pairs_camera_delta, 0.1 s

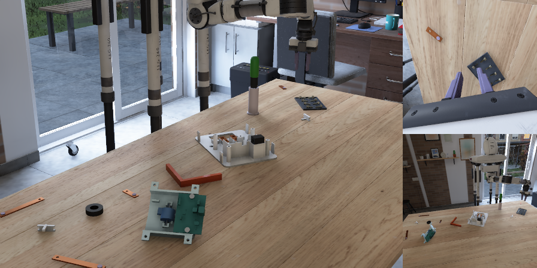R 418 -278 2422, 0 93 37, 95 12 -30, 33. Base. Camera 779, 0 -93 -37

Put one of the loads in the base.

position x=-19 y=-3 z=+49 rotation rx=+0.0 ry=-10.7 rz=-4.3 | base forward=+0 left=+0 turn_left=+0.0
